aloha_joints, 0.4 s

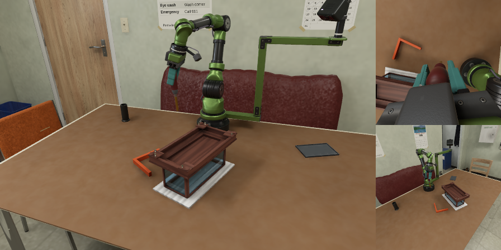R joints 5 -26 -9 119 -50 99 42, 196 -128 308, 1 -27 -96, -100 -9 1, 39. Camera 1206 332 625, -84 -33 -43, -35 94 -3
[0.093, -0.449, -0.163, 2.069, -0.869, 1.731, 0.739, 0.41]

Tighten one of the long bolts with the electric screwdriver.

[0.020, -0.357, 0.107, 1.977, -0.849, 1.839, 0.971, 0.30]
